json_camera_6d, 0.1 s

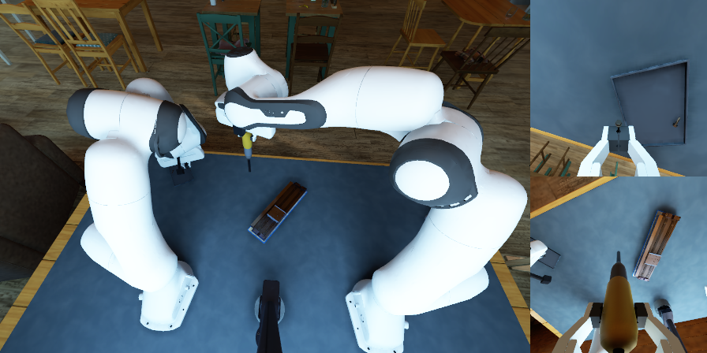R -63 -143 784, 0 59 81, 91 34 -25, 34. L -373 -54 1079, 13 59 80, -97 23 -2, 2. Camera 904, 0 -59 -81
{"right": {"position": [-0.063, -0.143, 0.784], "rotation": [0.424, -0.733, 0.532, 0.906, 0.343, -0.250], "gripper": 0.034}, "left": {"position": [-0.373, -0.054, 1.079], "rotation": [0.194, 0.773, -0.604, -0.973, 0.231, -0.016], "gripper": 0.002}}

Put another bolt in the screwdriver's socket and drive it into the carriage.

{"right": {"position": [-0.063, -0.143, 0.783], "rotation": [0.424, -0.733, 0.532, 0.906, 0.342, -0.250], "gripper": 0.000}, "left": {"position": [-0.336, -0.048, 1.061], "rotation": [0.359, 0.654, -0.666, -0.877, 0.480, -0.001], "gripper": 0.000}}
